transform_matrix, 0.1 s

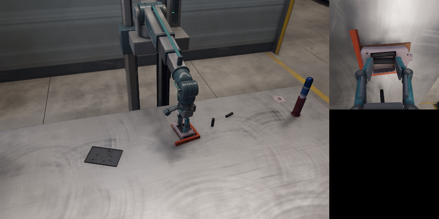R 687 11 56, -11 -1 -99, -98 -17 11, 48. Base. Camera 1572 -325 888, -76 21 -62, 26 97 1
matrix: 0.167 -0.980 -0.110 0.687 -0.986 -0.166 -0.013 0.011 -0.006 0.111 -0.994 0.056; gripper: 0.048
base: 0.000 0.000 0.000

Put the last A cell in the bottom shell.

matrix: 0.167 -0.981 -0.102 0.689 -0.986 -0.166 -0.015 0.011 -0.002 0.103 -0.995 0.055; gripper: 0.039
